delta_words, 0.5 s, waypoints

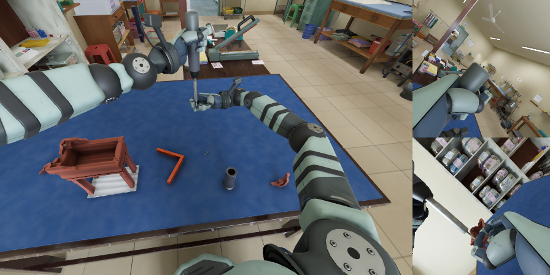R -35 339 436, -43 -14 -89, -90 2 43, 0, tips 14 34 90, 16 42 91, 5 37 56, -8 35 50. L 22 130 441, 99 -7 16, 16 4 -99, 0, tips 29 -53 86, 16 -30 59, 5 -30 58, -8 -27 53. Base. Head -23 48. Camera 1362, 0 75 67, 100 0 0

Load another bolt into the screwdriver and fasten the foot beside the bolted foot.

R up 1 tipaway 0 open 1t500502499i501498499m500500500r500501500 L up 1 tipaway 0t499498499i502493488m500491489r500489491 B500500500 E501500
